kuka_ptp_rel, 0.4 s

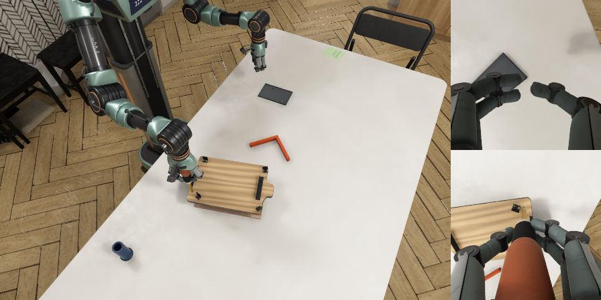R joints 23 28 80 26 -106 161, 516 -426 225, -3 0 -100, -97 -25 3, 18, tips 0 -22 145, 12 14 146, -12 13 146. L joints 1 3 100 3 -101 -40, 423 254 135, 0 1 -100, -76 66 1, 11, tips 0 14 130, 12 -14 131, -12 -14 131. Torso joints 869. Base. Camera 909 -742 1088, -32 45 -83, 85 52 -5

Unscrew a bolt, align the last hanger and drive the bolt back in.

R: PTP_REL {A1 0.22, A2 0.13, A3 0.02, A4 0.12, A5 -0.33, A6 -1.26}
R: GRIP(3.8)
L: GRIP(10.7)
